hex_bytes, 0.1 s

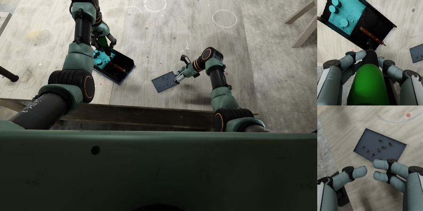R 93 735 443, -56 82 7, 49 27 83, 9, tips 0 -14 129, 12 12 131, -12 13 131. L -256 591 528, -3 100 1, 100 3 -2, 20, tips 0 20 145, 12 -15 146, -12 -17 146. Base. Camera 830, 0 93 36, 100 1 0

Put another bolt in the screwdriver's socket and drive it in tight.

8087FC805800800800EE28008008008008008008008008008017F4804800800800F5E80080080080080080080080080080180B800
